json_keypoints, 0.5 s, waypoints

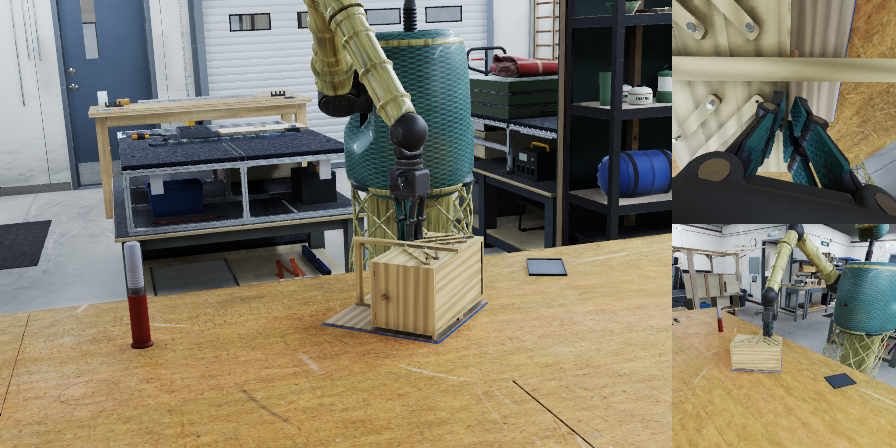R 752 -78 178, 1 -1 -100, -74 -67 0, 10. Base. Camera 2573 -239 626, -97 0 -22, 1 100 -5
{"arm": {"points": [750.7, -77.1, 297.5, 763.1, -68.2, 177.5, 740.6, -88.7, 177.5]}, "base": [0.0, 0.0, 0.000]}

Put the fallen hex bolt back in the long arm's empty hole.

{"arm": {"points": [750.7, -77.0, 297.2, 759.5, -71.7, 177.2, 744.4, -85.3, 177.2]}}
